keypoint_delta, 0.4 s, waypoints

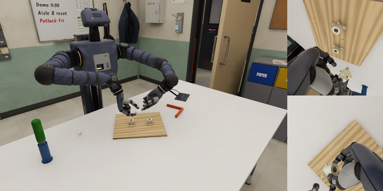R -49 481 868, 88 46 4, -43 84 -33, 13, tips 14 27 124, 15 66 125, 7 45 63, -11 43 56, -22 42 51. L 1 471 893, -78 30 -55, 17 -75 -64, 26, tips 15 -18 124, 15 -76 125, 7 -43 74, -10 -40 66, -22 -39 60. Camera 624, 0 41 91, 100 0 0

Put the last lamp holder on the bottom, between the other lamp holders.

R518464530473551466477526487t501512497i502490498m500500501r500500500l500500500 L541486515471468537487476507t500500500i500500500m500500500r500500500l500500500
